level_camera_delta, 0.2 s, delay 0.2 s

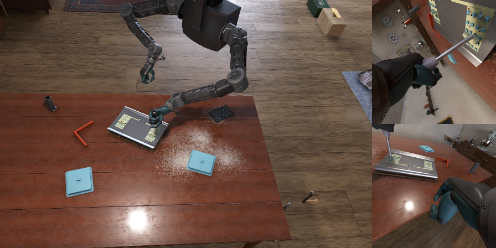R -137 1326 1311, 19 96 -20, -73 0 -68, 3, tips 17 34 106, 18 60 108, 7 43 74, -10 40 66. L -81 1237 885, -17 11 -98, 98 -10 -18, 0, tips 36 -63 103, 20 -35 71, 6 -34 71, -9 -31 65. Base. Camera 1419, 6 80 59, 100 -8 0

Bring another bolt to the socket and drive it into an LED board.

R500500500500500500499t500500500i499500500m500500500r500501500 L501505500501500500500t499498499i501490486m499487488r498488486 B500500500
